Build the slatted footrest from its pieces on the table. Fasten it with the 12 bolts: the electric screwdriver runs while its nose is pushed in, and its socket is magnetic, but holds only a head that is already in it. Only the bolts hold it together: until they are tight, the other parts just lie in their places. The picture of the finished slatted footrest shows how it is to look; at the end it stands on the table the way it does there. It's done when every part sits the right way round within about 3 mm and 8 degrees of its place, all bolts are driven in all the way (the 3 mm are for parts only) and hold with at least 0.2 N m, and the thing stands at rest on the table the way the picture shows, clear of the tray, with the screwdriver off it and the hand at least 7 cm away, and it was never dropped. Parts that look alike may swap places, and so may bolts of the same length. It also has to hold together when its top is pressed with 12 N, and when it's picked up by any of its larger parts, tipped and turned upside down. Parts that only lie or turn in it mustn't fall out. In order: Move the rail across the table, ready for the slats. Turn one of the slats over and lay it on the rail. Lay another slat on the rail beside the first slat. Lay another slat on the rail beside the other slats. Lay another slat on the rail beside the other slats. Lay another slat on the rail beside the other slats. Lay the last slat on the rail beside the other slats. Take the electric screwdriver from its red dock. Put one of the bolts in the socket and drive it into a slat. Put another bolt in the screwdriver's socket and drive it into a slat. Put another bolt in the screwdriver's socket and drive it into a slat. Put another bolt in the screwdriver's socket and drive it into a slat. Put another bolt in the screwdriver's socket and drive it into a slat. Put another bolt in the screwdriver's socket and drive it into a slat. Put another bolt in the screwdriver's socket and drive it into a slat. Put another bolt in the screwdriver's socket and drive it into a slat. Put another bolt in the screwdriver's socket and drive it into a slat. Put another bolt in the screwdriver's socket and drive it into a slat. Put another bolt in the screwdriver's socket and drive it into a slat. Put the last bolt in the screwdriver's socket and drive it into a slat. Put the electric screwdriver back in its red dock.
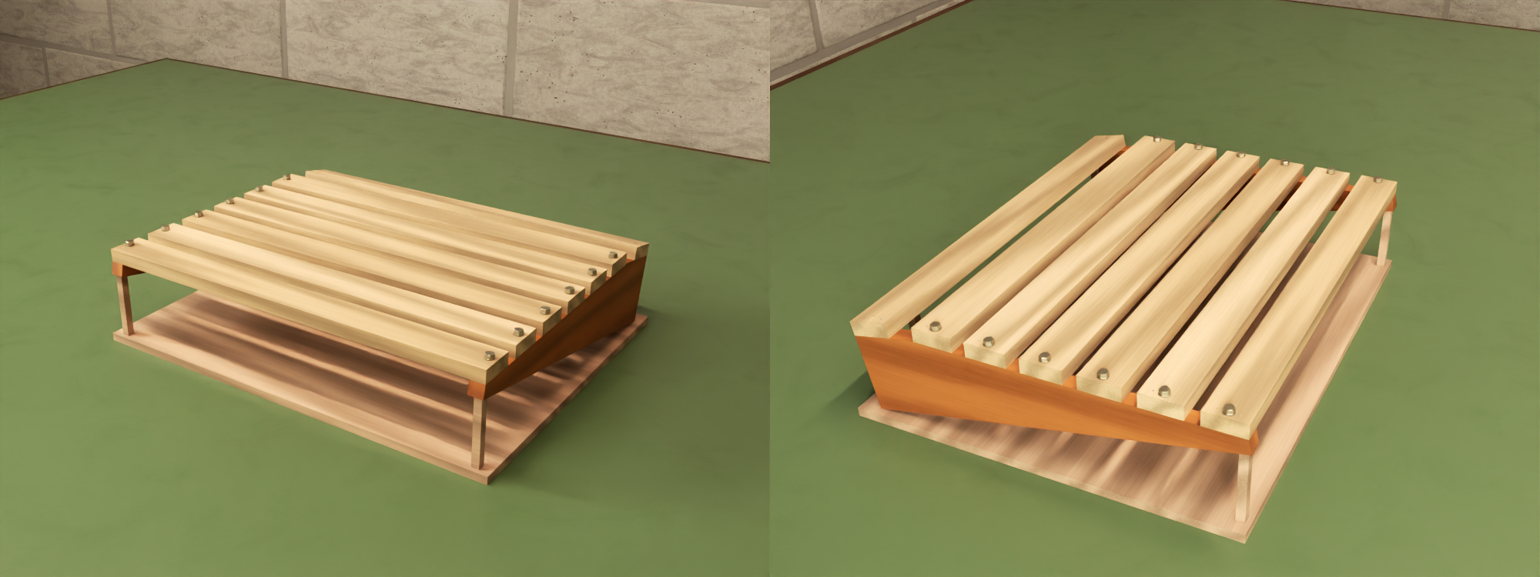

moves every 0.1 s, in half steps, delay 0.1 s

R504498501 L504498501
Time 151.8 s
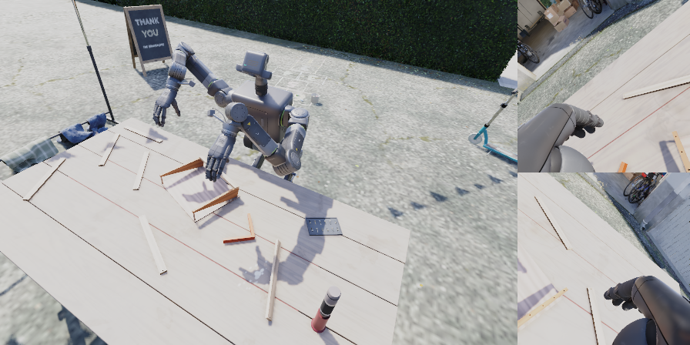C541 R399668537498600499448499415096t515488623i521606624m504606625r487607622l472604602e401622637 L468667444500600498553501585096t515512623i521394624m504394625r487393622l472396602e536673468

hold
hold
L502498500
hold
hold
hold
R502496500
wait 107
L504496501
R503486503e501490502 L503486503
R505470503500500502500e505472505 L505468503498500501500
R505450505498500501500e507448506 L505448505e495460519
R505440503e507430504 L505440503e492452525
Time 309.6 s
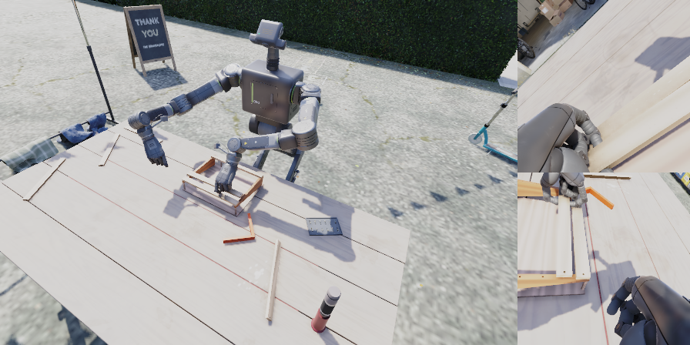C541 R396708503514596523545515412028t516517607i517576608m506543574r490540566l479539559e404671582 L469721470504600496552501585011t517472607i518436607m506455562r490457556l478458551e553645479

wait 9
L502496500498500500500
L503498503493498494500
L503498505490498489500
hold
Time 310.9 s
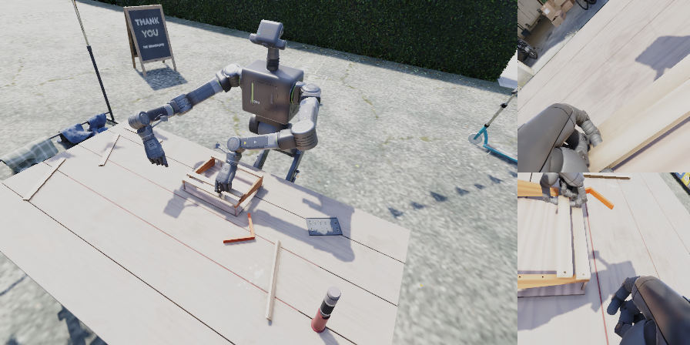C541 R396708503514596523545515412028t516517607i517576608m506543574r490540566l479539559e404671582 L469721470508599493552502585011t517472607i518436607m506455562r490457556l478458551e551645479

hold
hold
L504498499
L506498500
hold
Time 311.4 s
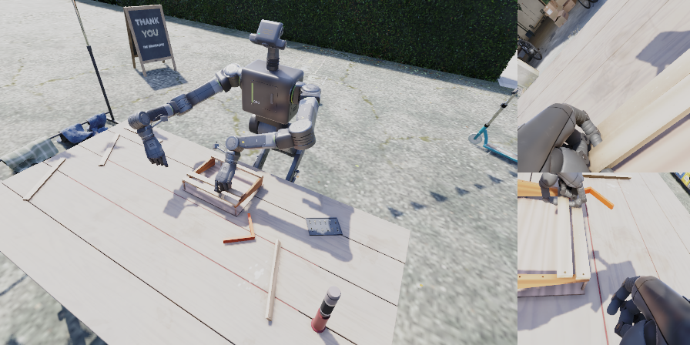C541 R396708503514596523545515412028t516517607i517576608m506543574r490540566l479539559e404671582 L469721470509599492552502586011t517472607i518436607m506455562r490457556l478458551e551645479

hold
L501498502
L500498502
hold
hold
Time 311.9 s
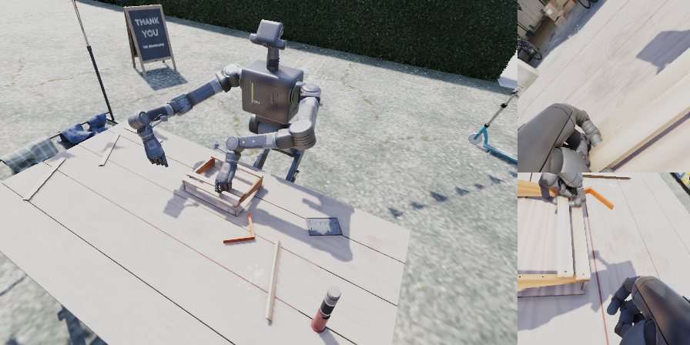C541 R396708503514596523545515412028t516517607i517576608m506543574r490540566l479539559e404671582 L469721470509599492552502586011t517472607i518436607m506455562r490457556l478458551e550645479

hold
L504496501
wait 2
L502498500
hold
L502498500500502500500
hold
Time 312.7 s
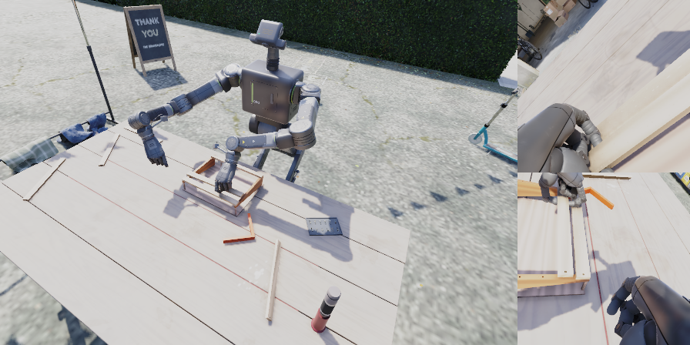C541 R396708503514596523545515412028t516517607i517576608m506543574r490540566l479539559e404671582 L469721471509599492552502585011t517472607i518436607m506455562r490457556l478458551e551645479

hold
L504498501
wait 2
L501498502
L500498502
hold
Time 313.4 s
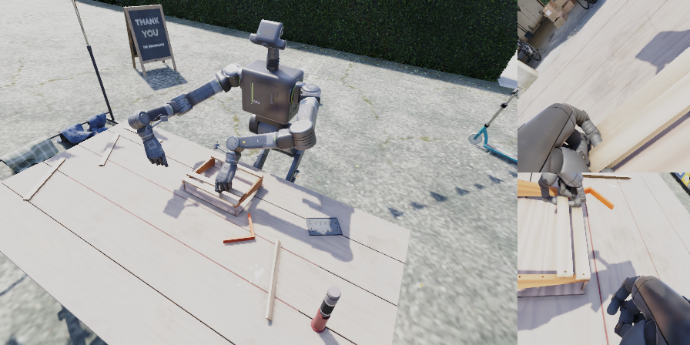C541 R396708503514596523545515412028t516517607i517576608m506543574r490540566l479539559e404671582 L470721471509599492553502585011t518472607i518436607m506455562r490457556l478458551e551645479

hold
hold
Lt500493497
L504498501
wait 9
L500496500505500497500
L500496500507500496500
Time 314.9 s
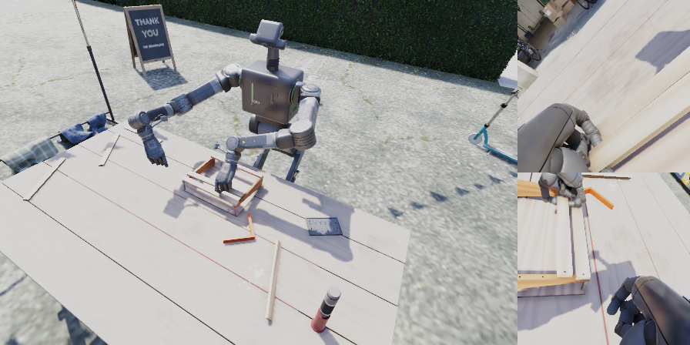C541 R396708503514596523545515412028t516517607i517576608m506543574r490540566l479539559e404671582 L470721471509599492553502585011t517472607i518436607m506455562r490457556l478458551e551645479

hold
hold
hold
hold
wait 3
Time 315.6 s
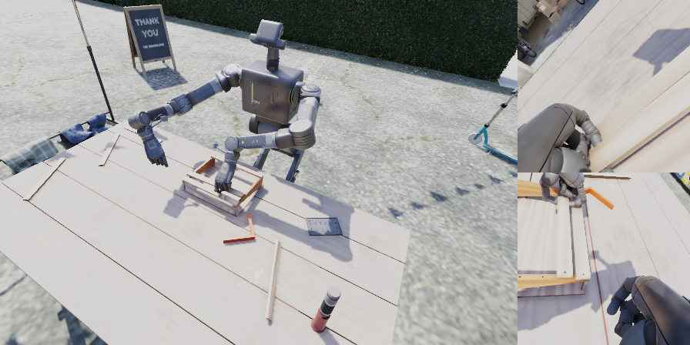C541 R396708503514596523545515412028t516517607i517576608m506543574r490540566l479539559e404671582 L469721471511599495553498585011t517472607i518436607m506455562r490457556l478458551e550645479

hold
Li501510496
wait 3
L502498500496500499500
L502498500489500495500
L502498500485502492500
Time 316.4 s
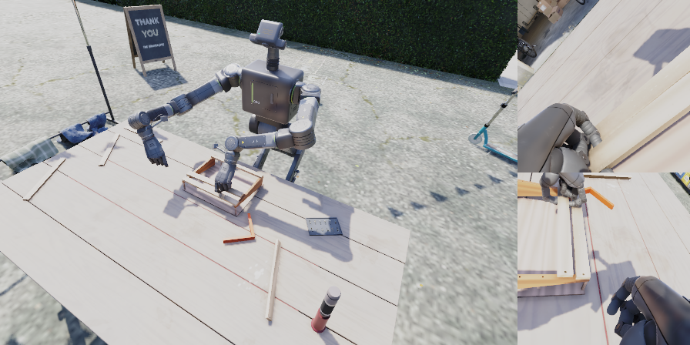C541 R396708503514596523545515412028t516517607i517576608m506543574r490540566l479539559e404671582 L469721470511599494553500585011t517472607i518436607m506455562r490457556l478458551e549645480

hold
hold
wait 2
L501498502
hold
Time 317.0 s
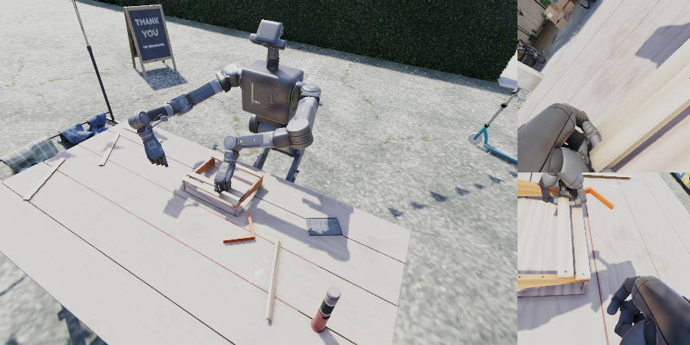C541 R396708503514596523545515412028t516517607i517576608m506543574r490540566l479539559e404671582 L469721470514598488553502585011t517472607i518436607m506455562r490457556l478458551e548645480

L502500500
L504500499t500493496
hold
hold
L504496501
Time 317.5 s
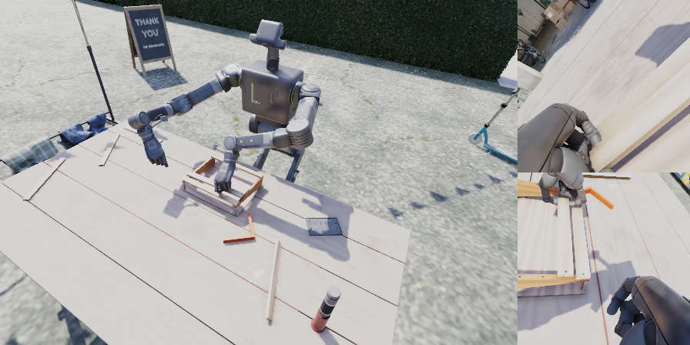C541 R396708503514596523545515412028t516517607i517576608m506543574r490540566l479539559e404671582 L470721470514598488553502585011t517472606i518436607m506455562r490457556l478458551e548645480

Lt499493497
L501496502
hold
Lt500493497i502510495
hold
L504498499
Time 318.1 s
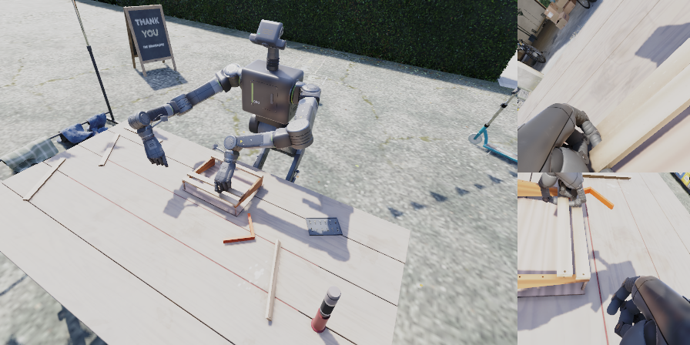C541 R396708503514596523545515412028t516517607i517576608m506543574r490540566l479539559e404671582 L470721470514598488553502585011t517472607i518436607m506455562r490457556l478458551e548645480

hold
hold
L501498502
hold
L500496502
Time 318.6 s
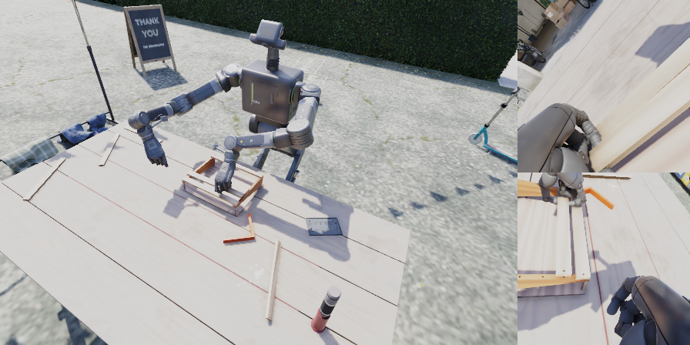C541 R396708503514596523545515412028t516517607i517576608m506543574r490540566l479539559e404671582 L470721470514598488553502585011t517472607i518436607m506455562r490457556l478458551e548645480

L501496502498502500500
hold
L504498499
hold
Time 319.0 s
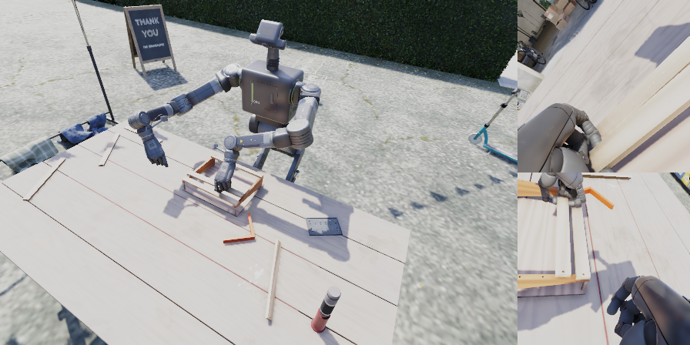C541 R396708503514596523545515412028t516517607i517576608m506543574r490540566l479539559e404671582 L470721471515598487554503584011t517472607i518436607m506455562r490457556l478458551e548645480

hold
L501498502
hold
L500498502
hold
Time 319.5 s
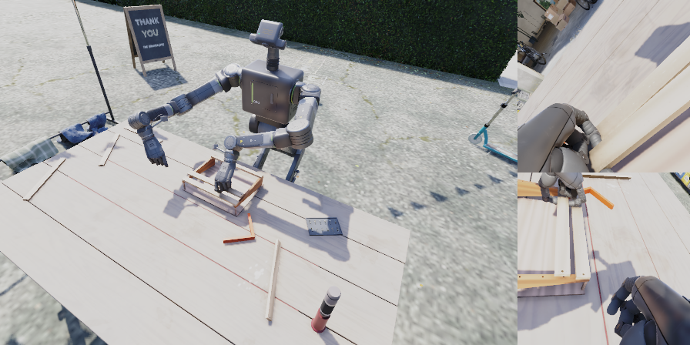C541 R396708503514596523545515412028t516517607i517576608m506543574r490540566l479539559e404671582 L470721470515598487554503584011t517472607i518436607m506455562r490457556l478458551e548645480

L502498500
hold
L504496499
hold
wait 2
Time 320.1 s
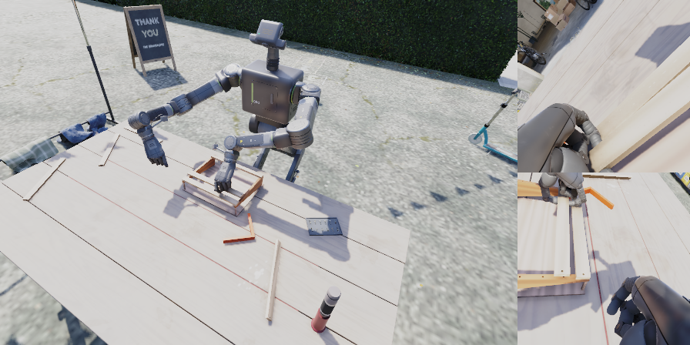C541 R396708503514596523545515412028t516517607i517576608m506543574r490540566l479539559e404671582 L470721470515598487554503584011t517472607i518436607m506455562r490457556l478458551e548645480

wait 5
L501498502
L501498504500498502500e496494501
hold
L499498504
L500500502
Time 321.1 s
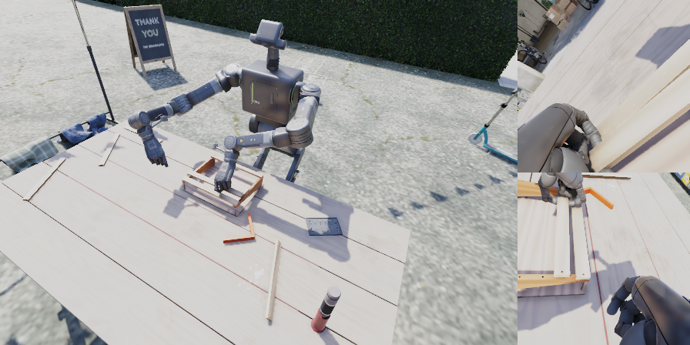C541 R396708503514596523545515412028t516517607i517576608m506543574r490540566l479539559e404671582 L469721471514598487553504585011t517472607i518436607m506455562r490457556l478458551e547644480

hold
hold
L504498499
hold
L504498499498498500500
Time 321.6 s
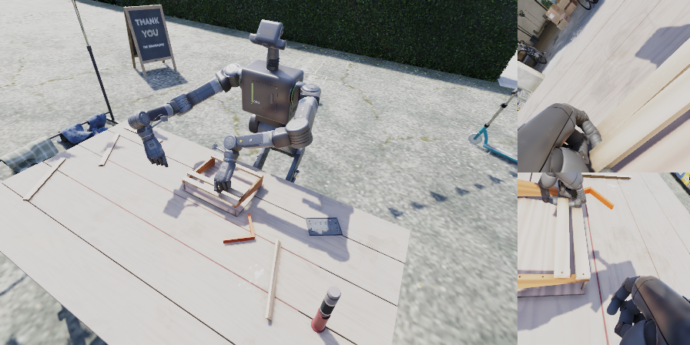C541 R396708503514596523545515412028t516517607i517576608m506543574r490540566l479539559e404671582 L469721471514598487553503585011t517472607i518436607m506455562r490457556l478458551e547644480

L502496500
hold
hold
hold
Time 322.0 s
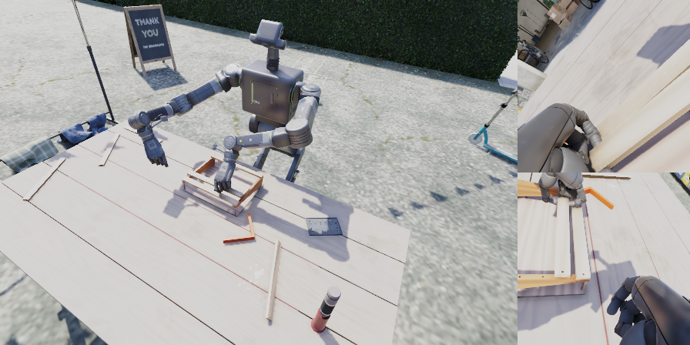C541 R396708503514596523545515412028t516517607i517576608m506543574r490540566l479539559e404671582 L469721470514598487553504585011t516472607i518436607m506455562r490457556l478458551e547644480

hold
L504498501
hold
L502500500
hold
L500498502
hold
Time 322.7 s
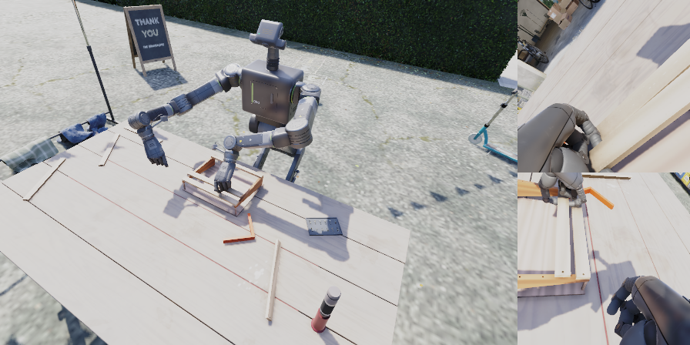C541 R396708503514596523545515412028t516517607i517576608m506543574r490540566l479539559e404671582 L469721470514598487553504585011t516472607i518436607m506455562r490457556l478458551e547644480

L502496500
hold
L504498499
hold
L502498500
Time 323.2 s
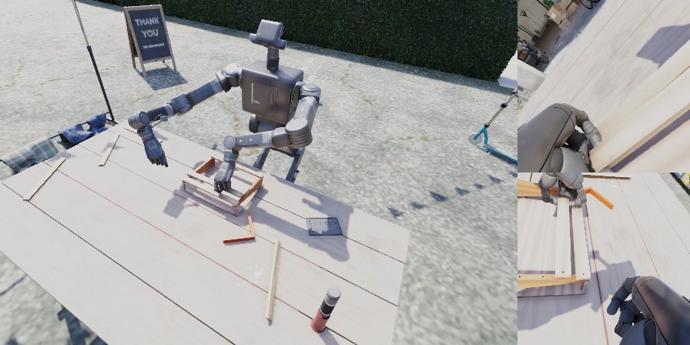C541 R396708503514596523545515412028t516517607i517576608m506543574r490540566l479539559e404671582 L469721470514598487553504585011t516472607i518436607m506455562r490457556l478458551e547644480

hold
L500498502500498500500
hold
L502498500
hold
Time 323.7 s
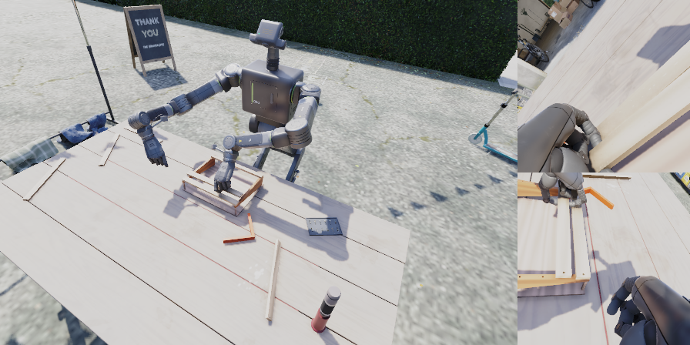C541 R396708503514596523545515412028t516517607i517576608m506543574r490540566l479539559e404671582 L469721470515598487552504585011t516472607i518436607m506455562r490457556l478458551e546644480

L504496499
L506498500
hold
hold
L502498500
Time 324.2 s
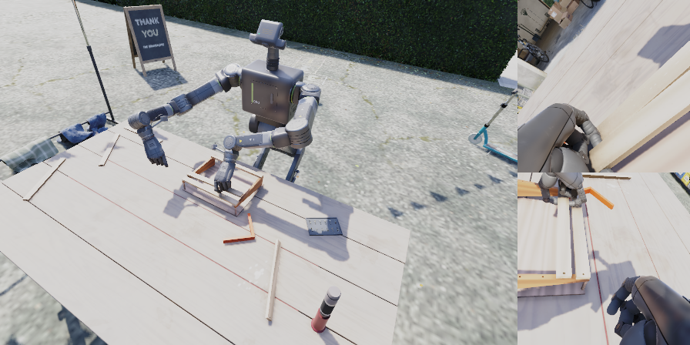C541 R396708503514596523545515412028t516517607i517576608m506543574r490540566l479539559e404671582 L469721470515598487552504585011t517472607i518436607m506455562r490457556l478458551e547644480

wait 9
Lt500495497i501508496
Lt500497498i501506497
Lt500498499i501505498
Lt500499499i501505499m500500501
Lt500500499i501504499m500500502r500501502l500500501
Li500504499m500501503r500501503l500501502
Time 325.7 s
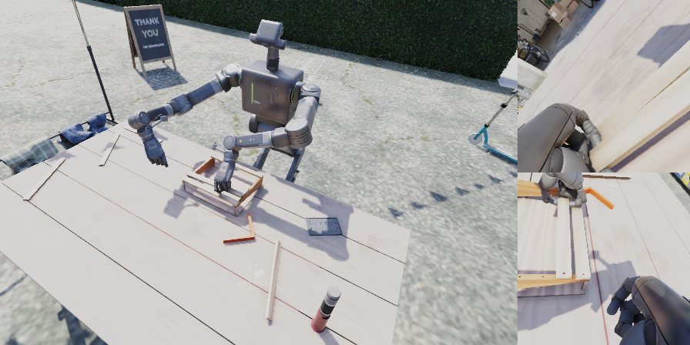C541 R396708503514596523545515412028t516517607i517576608m506543574r490540566l479539559e404671582 L469721470515598487552504585012t517472607i518435608m506455563r490457556l478458551e547644480

Lt500500499i500503499m500501504r500501503l501501503
Lm500501504r500501503l501501503
Lm500500503r500501503
Lm500500503l500501502
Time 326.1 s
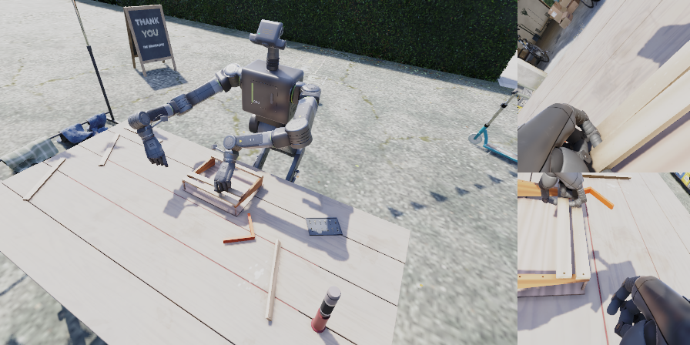C541 R396708503514596523545515412028t516517607i517576608m506543574r490540566l479539559e404671582 L469721470515598487552504585012t517473607i518436608m506456568r490459560l479460555e547644480

L505496497
L509496496i500502499m500500502r500500501
L514498495r500500501l500500501
L516498494
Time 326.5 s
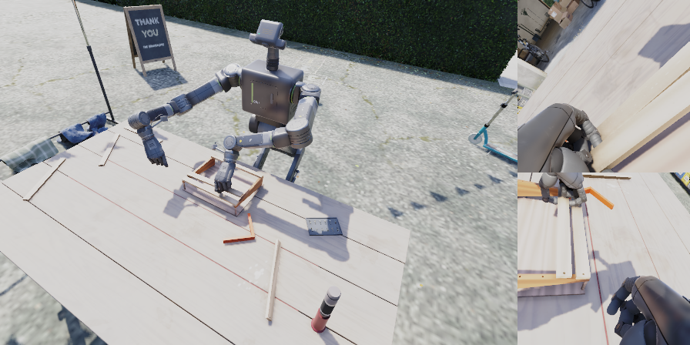C541 R396708503514596523545515412028t516517607i517576608m506543574r490540566l479539559e404671582 L470721470514598487552504585012t517473607i518436608m506456570r490459562l479461556e547644480

L516500494m500500501r500500501
L516498494
L514500495t499500500i500502500
L511498497t499500500i500501500
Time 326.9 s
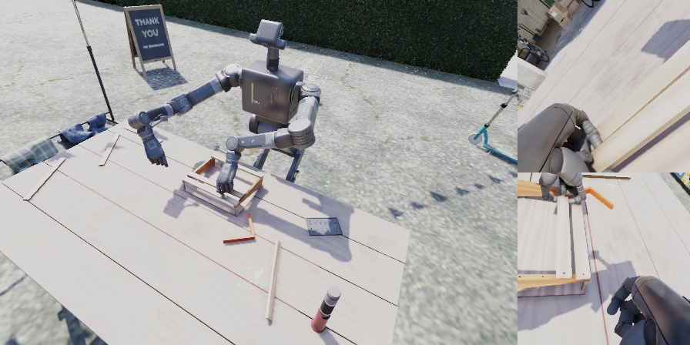C541 R396708503514596523545515412028t516517607i517576608m506543574r490540566l479539559e404671582 L472721469514598487552504585013t517473607i518435608m506456571r490459563l478460557e550644479

L507498498t500501500i500499500m500500499r500500499
L504498499t500501500i500498500
Lt500502500
hold
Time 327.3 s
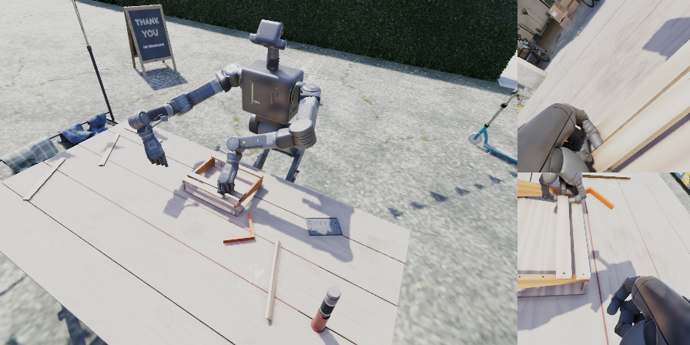C541 R396708503514596523545515412028t516517607i517576608m506543574r490540566l479539559e404671582 L473721468515598487552504585015t517475607i517434608m506456570r490459562l478460557e551644479

L502496500
L505494497t500499500i500498500m500500502r500500502l500500501
L508494494m500500503l500500502
L510496494m500500503
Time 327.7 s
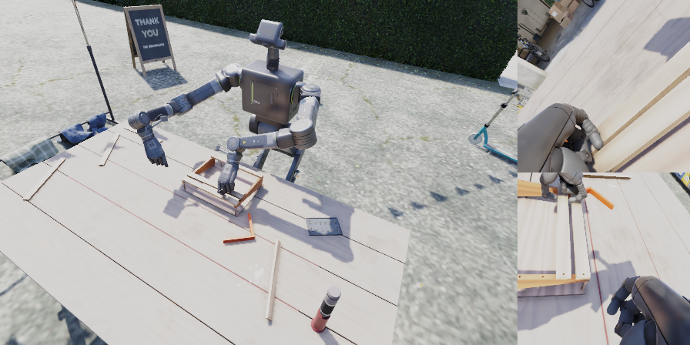C541 R396708503514596523545515412028t516517607i517576608m506543574r490540566l479539559e404671582 L474721467515598487552504585016t517475607i517432608m506456572r490459563l478460558e552644479

L510498494t500499499r500500502
L508498494
L508498492r500501501
L511498490
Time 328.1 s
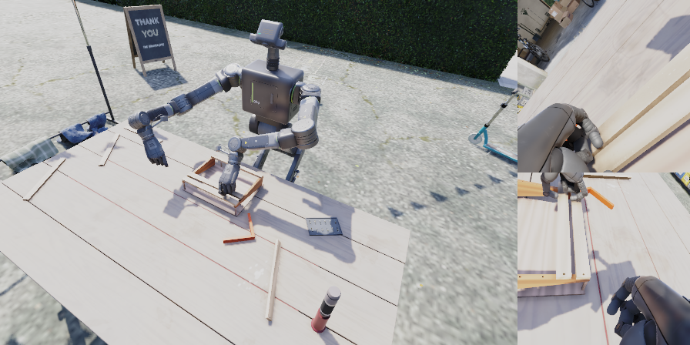C541 R396708503514596523545515412028t516517607i517576608m506543574r490540566l479539559e404671582 L475721467515598487552504585016t518475607i517431608m506456573r490459565l478460559e553644479

L511498488
L511498488t498499499
L511500490
L511500490e507494498
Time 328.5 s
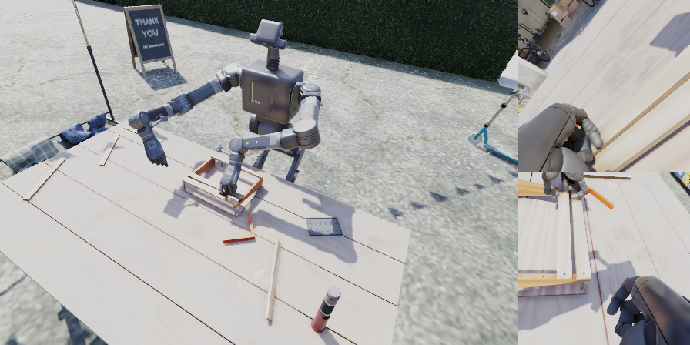C541 R396708503514596523545515412028t516517607i517576608m506543574r490540566l479539559e404671582 L477720465514598487552504585016t518475606i517431608m506456573r490460565l478460559e555644478

hold
L504498499
L500496506t499498500
L498498510
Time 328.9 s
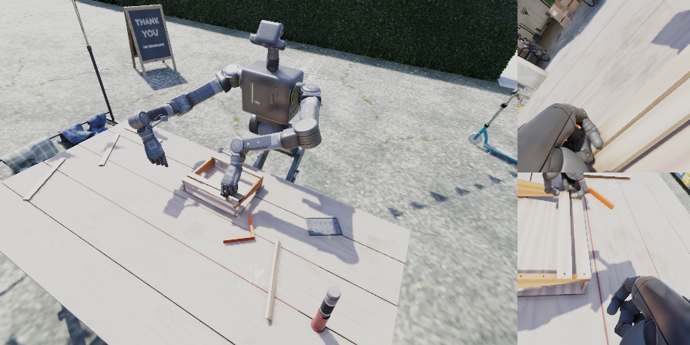C541 R396708503514596523545515412028t516517607i517576608m506543574r490540566l479539559e404671581 L477721464515598487552504585016t516475606i517431608m506456573r490460565l478460559e555643478

L495498511
L493498511t501500500
L493498511t501501500
L494498509m500500501l500501501
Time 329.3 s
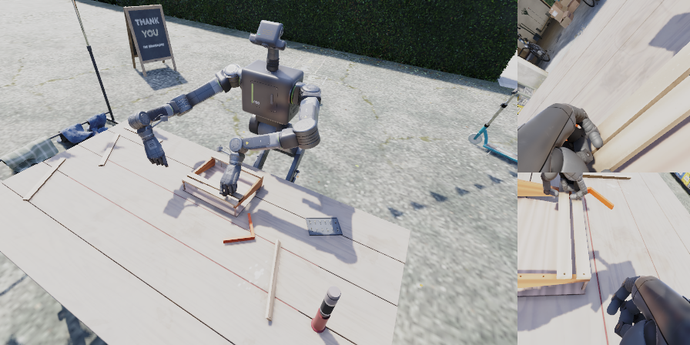C541 R396708503514596523545515412028t516517607i517576608m506543574r490540566l479539559e404671582 L476721466515598487552504585015t517474606i517431608m506456573r490460565l478460559e554643478

L496498509r500500501
L496498507
L496498509
L494498509
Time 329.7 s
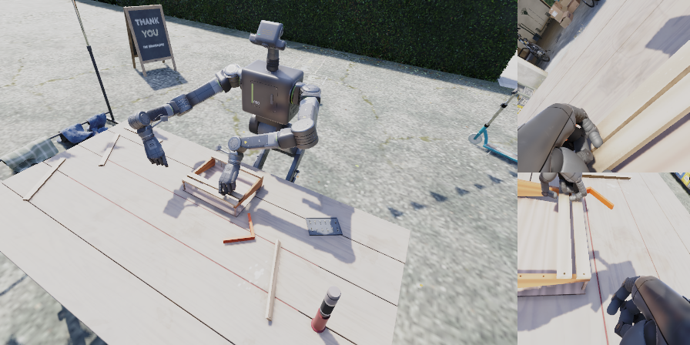C541 R396708503514596523545515412028t516517607i517576608m506543574r490540566l479539559e404671582 L474721468515598487552504585016t517475606i517431608m506456574r490460566l478461560e552644479

L494498509i500501499
hold
hold
hold
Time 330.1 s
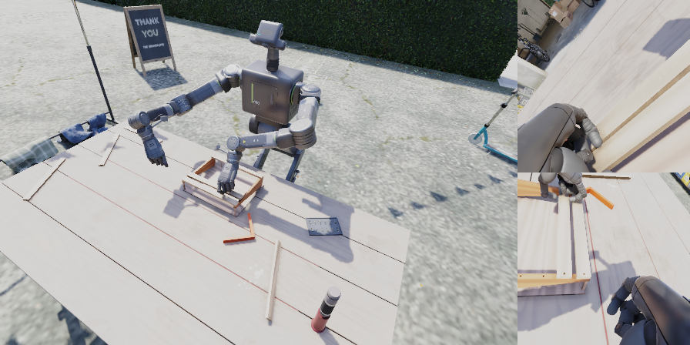C541 R396708503514596523545515412028t516517607i517576608m506543574r490540566l479539559e404671582 L473721469515598487552504585016t517475606i517431608m506456574r490460566l478461560e551644479

Li500501500
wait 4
Lt500502500i500499499
Lt499504500i499497499
Li499496499
Li499497500
Li500499501
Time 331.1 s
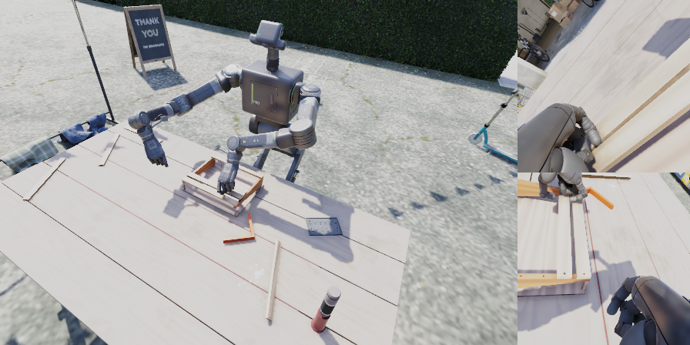C541 R396708503514596523545515412028t516517607i517576608m506543574r490540566l479539559e404671582 L473721469515598487552504585021t516478606i517428607m506456574r490460566l478461560e551644479

L502494500
L502490500
L504482499
L507472498502502500500
L520464493506506501500e533472494
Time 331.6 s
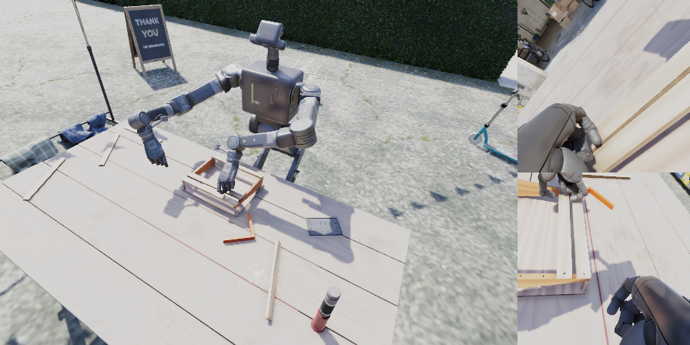C541 R396708503514596523545515412028t516517607i517576608m506543574r490540566l479539559e404671582 L474719469515598487552504585021t516478606i517427608m506456574r490460566l478461560e552642479

L535462484510510502500
L561466472516516502500
L578474460522522503500
L590482453528526505500e625484503
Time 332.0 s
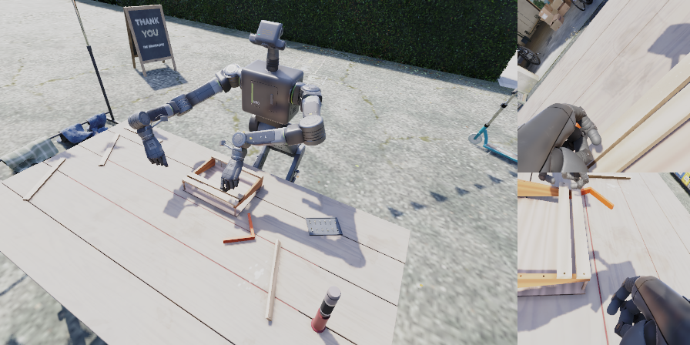C541 R396708503514596523545515412028t516517607i517576608m506543574r490540566l479539559e404671582 L481712465513599494559497581021t516478606i517427608m506456574r490460566l478461560e568637477

L595488452530528505500
L595488452530528503500
L595486450530528503500
L588486454526526504500
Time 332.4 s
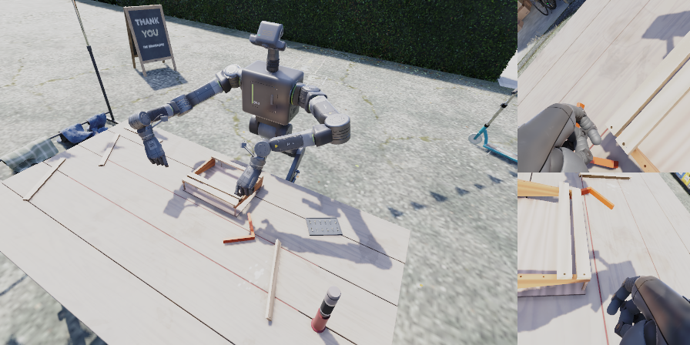C541 R396708503514596523545515412028t516517607i517576608m506543574r490540566l479539559e403672582 L497711457511599509572486568021t516478606i517427608m506456574r490460566l478461560e586636479

L578488462524524504500e551506517
L558490475518520502500
L539492483512514501500
L522498495506508500500
